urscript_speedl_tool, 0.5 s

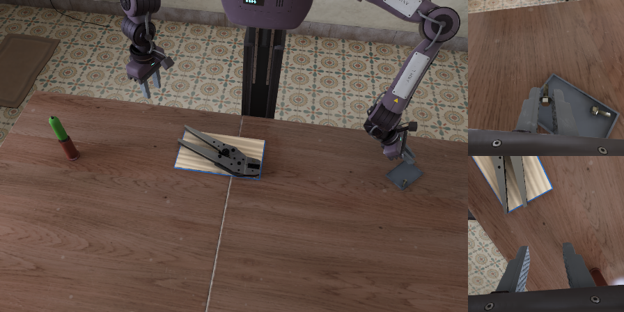R -231 828 828, 0 100 0, -52 0 -85, 38. L 623 1110 787, 72 66 -19, -34 10 -94, 14. Base. Camera 1170, 1 81 58, 100 -1 0

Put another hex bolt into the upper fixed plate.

speedl(in_tool([0.000, 0.000, 0.000, 0.00, 0.00, 0.00]), a=5) # right
rq_move(167) # right
speedl(in_tool([-0.019, 0.037, -0.117, -0.04, -0.28, -0.05]), a=5) # left
rq_move(255) # left
set_base([0.000, 0.000, 0.000])
